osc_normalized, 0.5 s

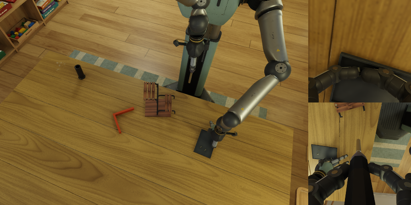R 389 38 380, -1 6 -100, -98 -19 -1, 21, tips 0 -21 144, 23 77 145, 0 18 145, -23 78 145. L 538 261 1, -9 -2 -100, 98 17 -9, 2, tips 0 11 126, 23 -99 132, 0 -9 129, -23 -98 133. Base. Camera 1106 123 1143, -50 -20 -85, -37 93 0

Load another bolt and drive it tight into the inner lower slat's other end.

[0.000, 0.000, 0.000, 0.000, 0.000, 0.000, 0.90, 0.000, 0.000, 0.000, 0.000, 0.000, 0.000, 0.000, 0.000, 0.000, 0.000, 0.000, 0.000, 0.002, 0.000, -0.015, 0.007, 0.005, 0.001, 1.00, 0.000, -0.013, -0.002, 0.000, 0.050, 0.034, 0.000, 0.007, -0.001, 0.000, 0.036, 0.028, 0.000, 0.000, 0.000]
